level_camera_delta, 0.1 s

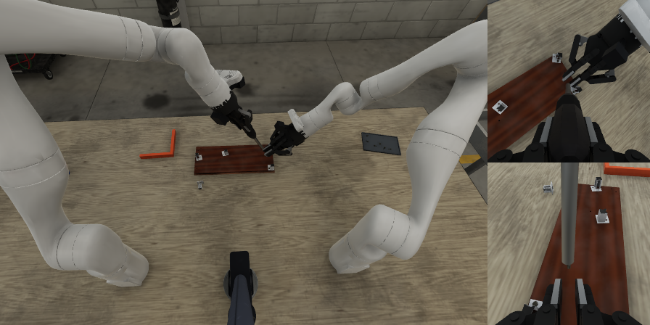R 99 736 537, -74 65 -17, -22 1 97, 13. L -4 567 513, 45 89 11, 79 -33 -51, 28. Camera 813, 0 84 55, 100 0 0

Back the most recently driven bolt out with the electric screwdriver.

R500500500 L500499500500500500472
